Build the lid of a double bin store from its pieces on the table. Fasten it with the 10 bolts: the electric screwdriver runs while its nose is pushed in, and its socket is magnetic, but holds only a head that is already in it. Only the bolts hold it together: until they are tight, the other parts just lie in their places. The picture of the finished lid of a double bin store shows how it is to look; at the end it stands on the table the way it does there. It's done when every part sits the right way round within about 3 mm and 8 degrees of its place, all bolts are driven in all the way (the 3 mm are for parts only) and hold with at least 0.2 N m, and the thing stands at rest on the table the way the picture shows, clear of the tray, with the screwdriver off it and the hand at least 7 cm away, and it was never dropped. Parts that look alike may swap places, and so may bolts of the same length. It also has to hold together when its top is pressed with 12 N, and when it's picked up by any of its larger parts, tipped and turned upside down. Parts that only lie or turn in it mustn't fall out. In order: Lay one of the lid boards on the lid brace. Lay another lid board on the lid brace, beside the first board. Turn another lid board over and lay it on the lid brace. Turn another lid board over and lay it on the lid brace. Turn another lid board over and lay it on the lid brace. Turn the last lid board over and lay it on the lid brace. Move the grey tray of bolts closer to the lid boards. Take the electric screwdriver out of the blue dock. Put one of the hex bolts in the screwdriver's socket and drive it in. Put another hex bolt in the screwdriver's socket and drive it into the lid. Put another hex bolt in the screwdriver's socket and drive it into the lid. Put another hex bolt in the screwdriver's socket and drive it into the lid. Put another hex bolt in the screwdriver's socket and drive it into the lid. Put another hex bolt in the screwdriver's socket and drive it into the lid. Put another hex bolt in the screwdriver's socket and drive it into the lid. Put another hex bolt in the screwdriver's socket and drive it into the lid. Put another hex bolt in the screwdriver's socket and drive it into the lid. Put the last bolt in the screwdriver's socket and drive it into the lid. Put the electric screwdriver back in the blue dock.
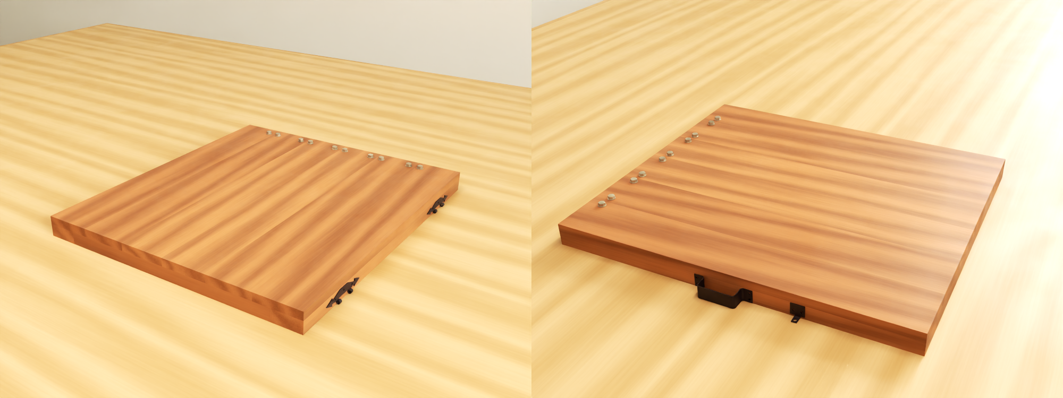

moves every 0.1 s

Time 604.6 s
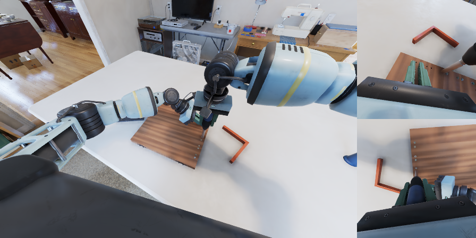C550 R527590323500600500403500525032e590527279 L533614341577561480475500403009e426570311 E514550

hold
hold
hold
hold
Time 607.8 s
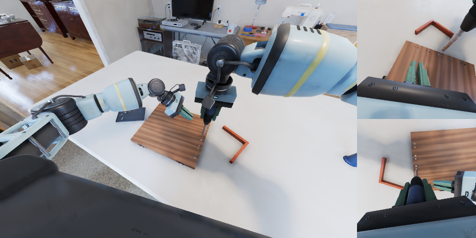C550 R527581323500600500403500525032e590523278 L514608346572567482473502404006e412564310 E514550

L450500512506504511500
L450501512506504512500e478482497
L450501512506504513500
L450501512507505514500
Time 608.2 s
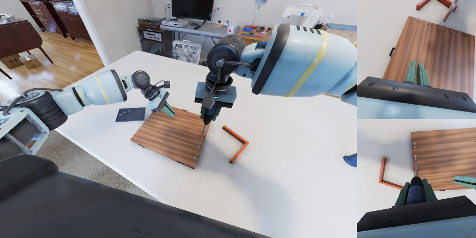C550 R527581323500600500403500525032e590523278 L491608351558580485467506406006e402557309 E514550

L450502512507506515500
L451503511506505516500
L450502512506505516500e488484496
L449500513506506515500
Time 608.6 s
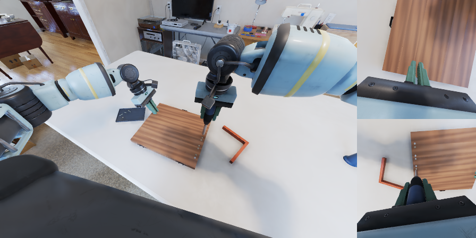C550 R527581323500600500403500525032e590523278 L469609357537592490458507410006e395551307 E514550

L449499513506506515500
L449501511505506515500
L448501511505505514500
L449501512504505512500e489491494
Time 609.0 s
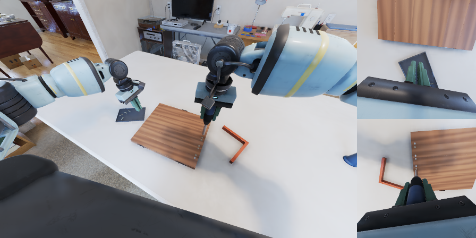C550 R527582323500600500403500525032e590523278 L446609362516599496449505414006e390547304 E514550

L451500512503504511500
L457501511503503509500
L463503508502503507500
L474506505501502505500
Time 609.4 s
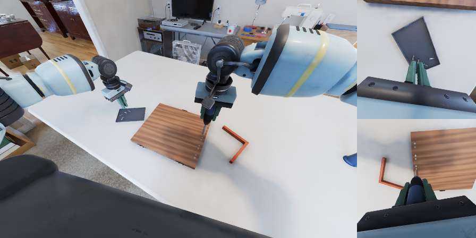C550 R527582323500600500403500525032e590523278 L427610367502600500444501417006e386545302 E514550

L487509503
L496508501
L500504500
hold
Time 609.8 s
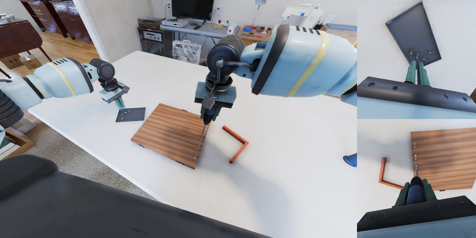C550 R527582323500600500403500525032e590523278 L423613368500600500443500418006e386546301 E514550

hold
hold
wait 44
R501497499 L500502500500499500500
R502490499 L502507500500497500500
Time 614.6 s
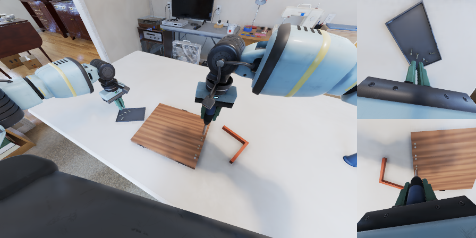C550 R528581323500600500403500525032e590523277 L424613368500600500444500417006e386547301 E514550

R503482499501500502500 L503513499500495500500
R507478498502500510500 L503515498500495500500
R512479497504500517500 L502513498500496500500
R515483496505500521500 L502510499
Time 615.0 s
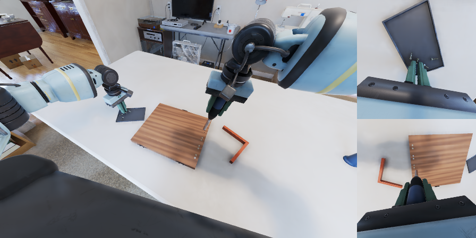C550 R531572322482598505405482524032e599522273 L425619367500600500450500414006e387549302 E514550

R515486497505500522500e542514474 L501508500500499500500
R513488497505500520500
R512489497504500517500 L500501500500500500493
R510491497503500512500
